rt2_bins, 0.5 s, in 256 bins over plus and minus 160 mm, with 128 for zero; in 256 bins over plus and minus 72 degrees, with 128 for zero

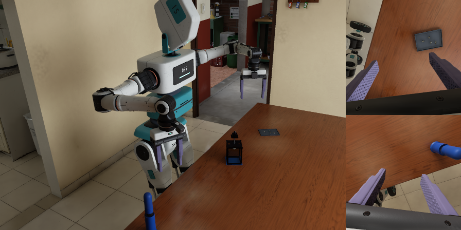R 403 -523 999, 0 1 -100, -48 -88 -1, 76. L 410 318 1000, 0 0 -100, 86 50 0, 109. Base. Camera 1050 -1384 1700, -53 74 -41, 82 56 -5

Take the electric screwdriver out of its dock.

0 125 45 129 128 127 166 104 128 128 128 128 128 128 37 128 128 128
